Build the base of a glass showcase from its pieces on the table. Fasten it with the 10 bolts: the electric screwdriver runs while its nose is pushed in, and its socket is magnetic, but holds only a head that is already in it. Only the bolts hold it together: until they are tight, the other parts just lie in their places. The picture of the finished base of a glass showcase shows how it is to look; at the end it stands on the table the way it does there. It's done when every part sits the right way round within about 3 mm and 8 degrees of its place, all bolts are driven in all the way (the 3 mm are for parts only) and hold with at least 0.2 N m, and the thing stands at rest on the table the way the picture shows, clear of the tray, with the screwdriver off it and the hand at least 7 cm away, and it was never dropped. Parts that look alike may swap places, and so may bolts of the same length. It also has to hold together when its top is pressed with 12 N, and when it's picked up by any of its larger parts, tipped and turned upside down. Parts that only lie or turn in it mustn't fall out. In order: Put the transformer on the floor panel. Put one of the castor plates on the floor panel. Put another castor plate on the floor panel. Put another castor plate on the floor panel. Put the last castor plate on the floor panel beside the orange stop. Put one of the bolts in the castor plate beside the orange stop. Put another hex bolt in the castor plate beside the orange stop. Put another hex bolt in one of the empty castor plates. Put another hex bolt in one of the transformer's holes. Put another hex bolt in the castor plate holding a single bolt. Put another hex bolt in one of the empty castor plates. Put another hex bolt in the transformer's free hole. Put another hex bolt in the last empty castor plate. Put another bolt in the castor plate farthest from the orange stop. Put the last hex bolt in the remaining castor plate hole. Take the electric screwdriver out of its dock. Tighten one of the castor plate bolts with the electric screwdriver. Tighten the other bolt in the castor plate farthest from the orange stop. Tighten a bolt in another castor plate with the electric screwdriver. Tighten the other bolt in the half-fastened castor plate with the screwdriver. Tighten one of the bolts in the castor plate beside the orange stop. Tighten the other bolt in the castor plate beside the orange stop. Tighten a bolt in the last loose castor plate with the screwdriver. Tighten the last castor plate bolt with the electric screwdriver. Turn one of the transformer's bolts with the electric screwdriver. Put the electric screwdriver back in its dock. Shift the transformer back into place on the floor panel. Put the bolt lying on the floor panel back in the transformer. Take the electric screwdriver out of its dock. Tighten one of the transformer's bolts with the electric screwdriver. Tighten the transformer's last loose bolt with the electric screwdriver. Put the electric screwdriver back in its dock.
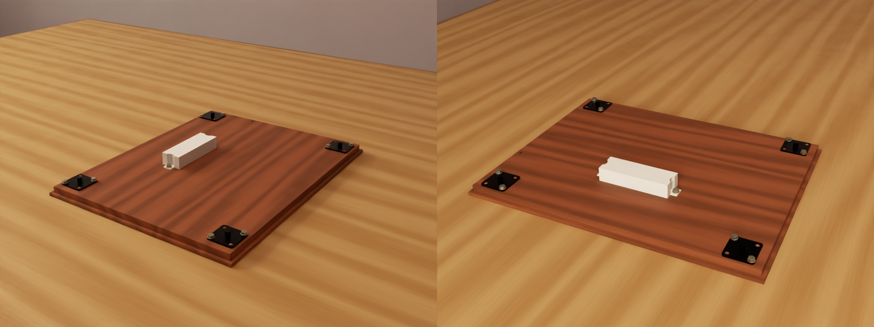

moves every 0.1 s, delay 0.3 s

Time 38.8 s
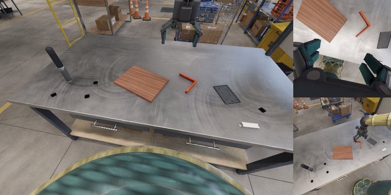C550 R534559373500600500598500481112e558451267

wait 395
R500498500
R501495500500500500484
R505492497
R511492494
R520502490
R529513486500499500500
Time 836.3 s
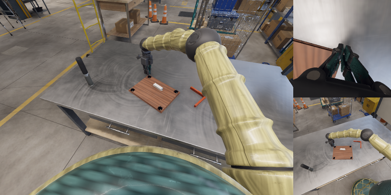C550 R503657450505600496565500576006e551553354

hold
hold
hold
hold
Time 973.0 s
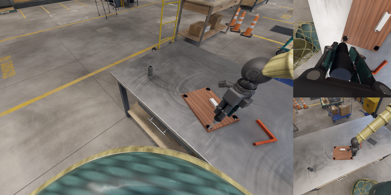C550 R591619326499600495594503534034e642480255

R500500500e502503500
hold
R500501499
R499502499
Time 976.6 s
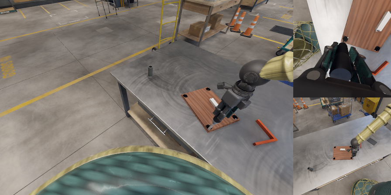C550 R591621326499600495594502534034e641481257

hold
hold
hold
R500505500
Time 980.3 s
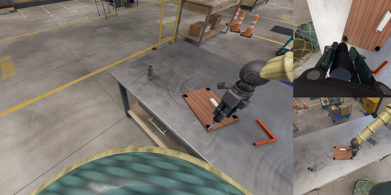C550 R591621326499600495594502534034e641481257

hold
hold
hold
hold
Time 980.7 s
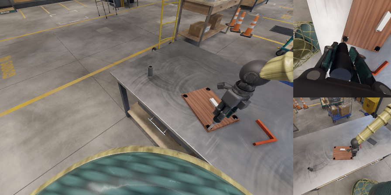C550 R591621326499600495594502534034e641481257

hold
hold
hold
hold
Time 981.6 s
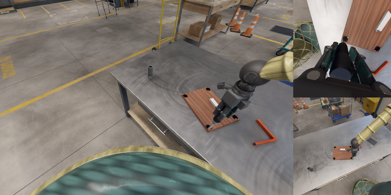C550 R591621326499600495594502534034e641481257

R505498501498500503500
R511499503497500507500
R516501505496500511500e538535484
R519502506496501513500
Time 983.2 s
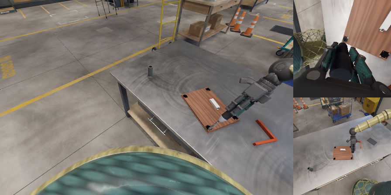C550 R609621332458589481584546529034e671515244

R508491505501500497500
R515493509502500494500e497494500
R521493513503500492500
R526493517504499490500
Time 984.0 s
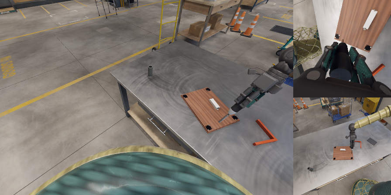C550 R620613339471595485589532532034e668509242

R528501518504499488500
R523504515504500490500
R517506512503500492500
R511504508502500495500
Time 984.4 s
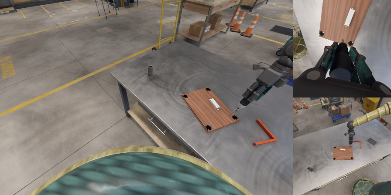C550 R633612348489599491593513534034e663502247

R505500504501500497500
hold
hold
R499498500
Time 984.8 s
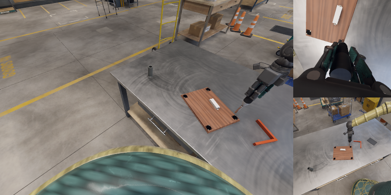C550 R640615352499600495594503534034e660499251

hold
hold
hold
hold
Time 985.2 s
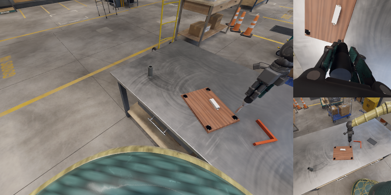C550 R640615352499600495594502534034e659498251

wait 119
R499498499
R499497498
R500497497
R500498495
R500499495
R500500495
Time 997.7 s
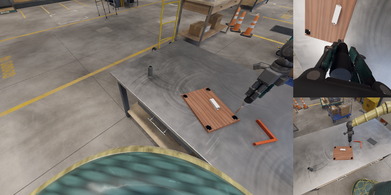C550 R640614352499600495594502534034e659498251

R500502496e503504496
R500503496
R500503497
R500502499
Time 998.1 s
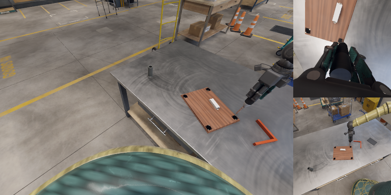C550 R641615350499600495594502534034e660498249

R499503500
R499502500
R499502500
R499501500
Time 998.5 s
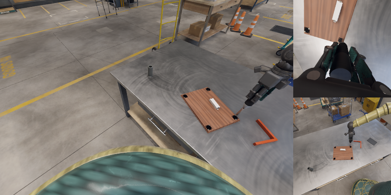C550 R641617349499600495594502534034e661499249

R499500499
R499501499
hold
hold
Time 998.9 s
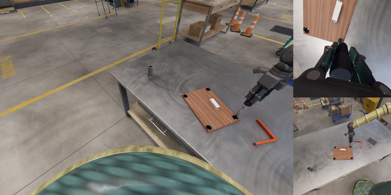C550 R641618349499600495594502534034e661500250

R499501500
R499502501
hold
hold
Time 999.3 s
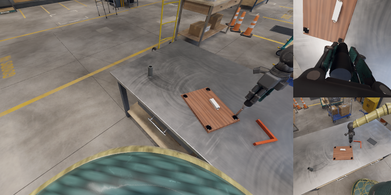C550 R641618349500600496594502534034e661500249

R500502500
R499503500
R499504500
R500504500
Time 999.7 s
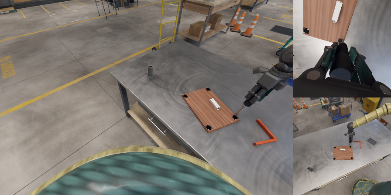C550 R641618349499600496594502534034e661500250

R500504500
hold
R500504499
hold
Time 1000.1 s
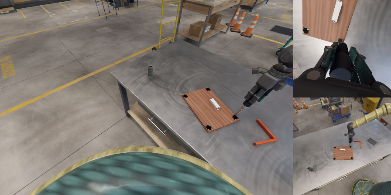C550 R641619350500600495594502534034e661500251

hold
hold
hold
hold
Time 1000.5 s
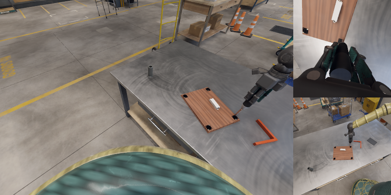C550 R641620350499600495594502534034e661500251

R500503499
R500504500
hold
hold
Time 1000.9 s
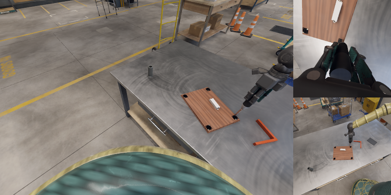C550 R641620350499600495594502534034e661500251

hold
hold
R500504499
hold
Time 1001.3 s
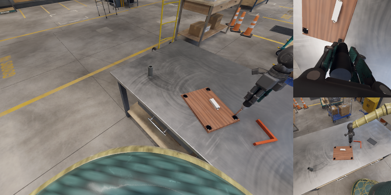C550 R641620350499600495594502534034e661500251

hold
hold
hold
hold
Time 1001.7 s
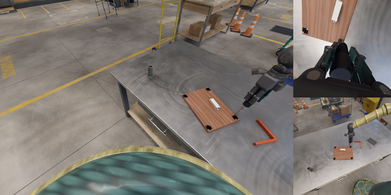C550 R641620350499600495594502534034e661500251

hold
hold
R500504500
hold
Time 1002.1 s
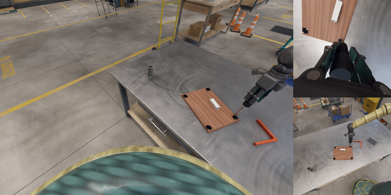C550 R641620350499600495594502534034e661500251

hold
R500504499
hold
hold
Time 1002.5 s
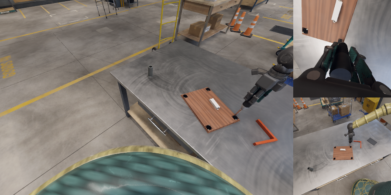C550 R641620350499600495594502534034e661500251

hold
hold
hold
R500504500
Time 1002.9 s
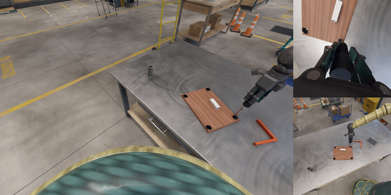C550 R641620350499600495594502534034e661500251

hold
hold
hold
hold
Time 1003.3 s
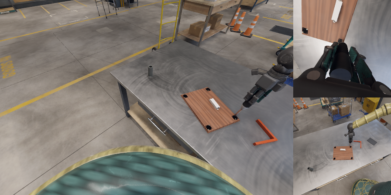C550 R641620350499600495594502534034e661500251

hold
hold
hold
hold
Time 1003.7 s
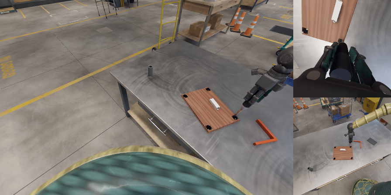C550 R641620350499600495594502534034e661500252

hold
hold
hold
hold
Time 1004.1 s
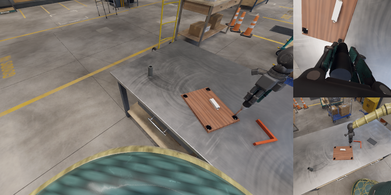C550 R641620350499600495594502534034e661500252

hold
hold
hold
hold
hold
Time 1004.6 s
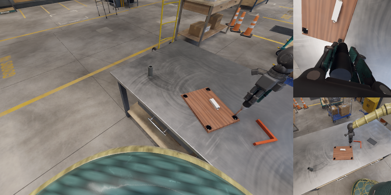C550 R641620350499600495594502534034e661500251

R500503500
R500502500
R502500500499500501500
R506500502499500504500
R511501503498500507500
R516503505496501511500e518526499
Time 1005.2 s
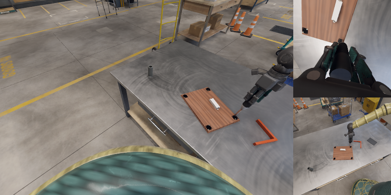C550 R641620350499600495594502534034e661500251

R518504507495501513500
R519505507495501513500
R519506506496501513500
R518508506496501513500
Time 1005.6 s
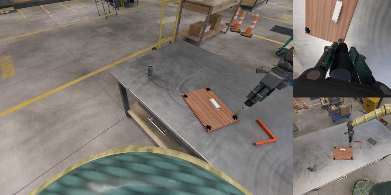C550 R645620351488599491593514534034e665507250

R517508505496501512500
R513506504497500509500
R508503503499500505500
R503496501500500501500
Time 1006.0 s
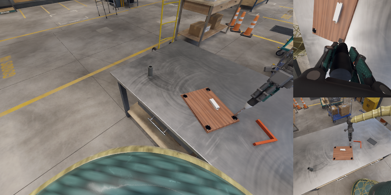C550 R654622354467593484588536531034e671519254

R500490500
R498485499500500498500e500496495
R494485497501500497500
R486487493503500493500
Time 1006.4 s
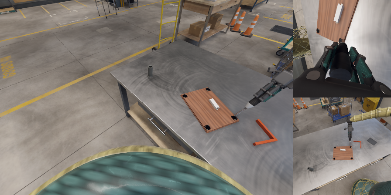C550 R658624355458589481584546529034e673524256

R476488488505500487500
R466487484506499482500
R461488482507499480500
R462490482506499482500e479462487
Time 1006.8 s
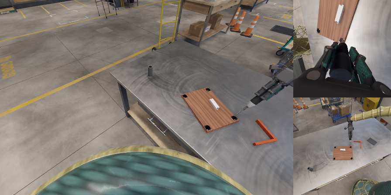C550 R655619354463591483586540530034e672521252

R470492485505499486500
R483496491503500491500
R494500496501500496500
hold
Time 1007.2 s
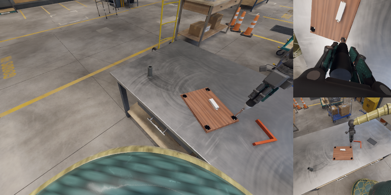C550 R640615347491599493593511534034e664504245

hold
hold
hold
hold
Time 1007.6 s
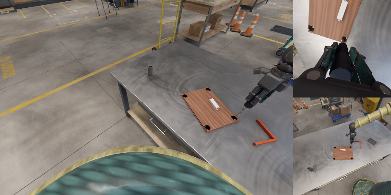C550 R636615344499600495594502534034e660498244

hold
hold
hold
hold
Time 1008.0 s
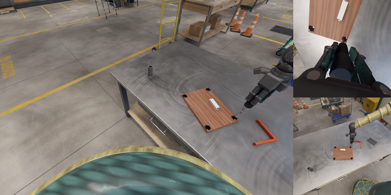C550 R636615344499600495594502534034e661498244

hold
hold
hold
hold
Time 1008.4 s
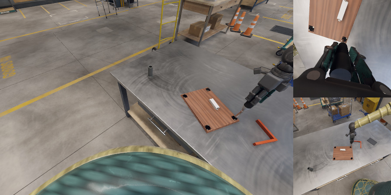C550 R636615344499600495594502534034e661498244

hold
hold
hold
hold
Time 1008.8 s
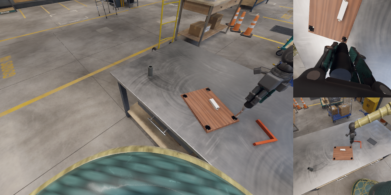C550 R636615344499600495594502534034e661498244

hold
hold
hold
hold
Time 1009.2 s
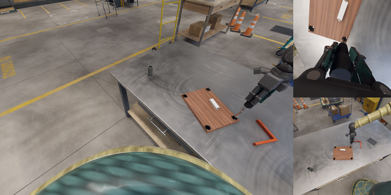C550 R636615344499600495594502534034e661498244

hold
hold
hold
hold
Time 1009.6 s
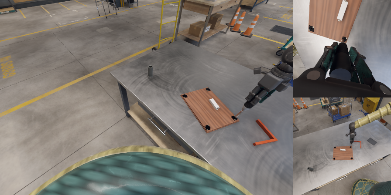C550 R636615344499600495594502534034e661498244

hold
hold
hold
hold
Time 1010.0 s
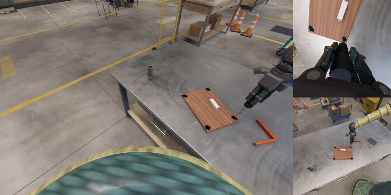C550 R636615344499600495594502534034e661498244

hold
hold
hold
hold
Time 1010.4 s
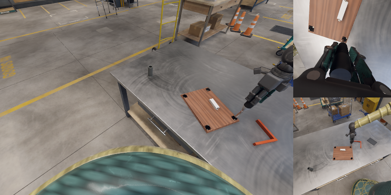C550 R636615344499600495594502534034e661498244

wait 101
R500498499
R500498497
R499498496
R498499495
R498500495
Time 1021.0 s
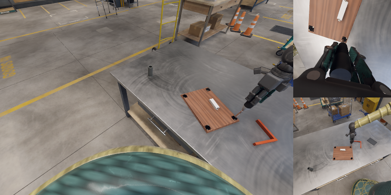C550 R636615344499600495594502534034e661498244

R499501497
R500502499
R500503500
R500503500
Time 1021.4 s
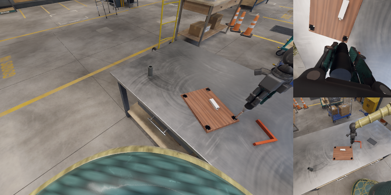C550 R636615342499600496594502535034e661498243

R499502500e503504500
R499501500
R499501500
R499501500
